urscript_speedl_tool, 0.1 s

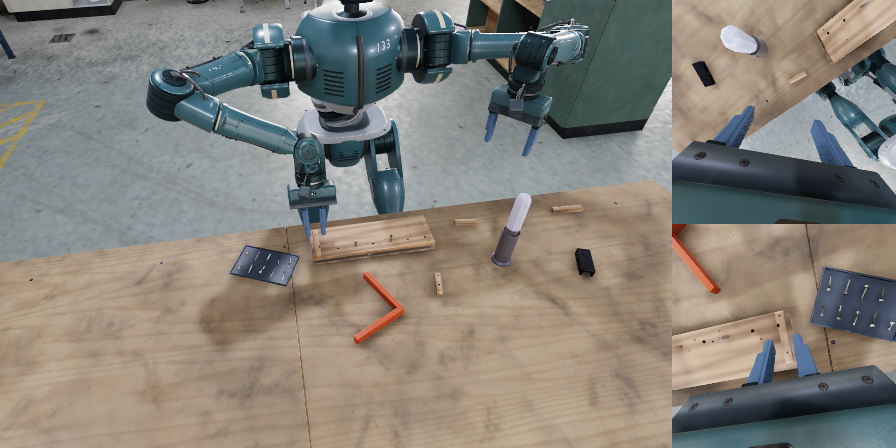R -66 751 738, 5 95 -31, -99 0 -16, 26. L 376 558 817, 0 100 0, -76 0 65, 80. Base. Camera 819, -1 70 71, 100 2 0

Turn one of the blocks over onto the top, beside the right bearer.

speedl(in_tool([0.007, 0.003, -0.008, 0.00, 0.00, 0.00]), a=5) # right
rq_move(194) # right
speedl(in_tool([0.000, 0.000, 0.000, 0.00, 0.00, 0.00]), a=5) # left
rq_move(71) # left
set_base([0.000, 0.000, 0.00])
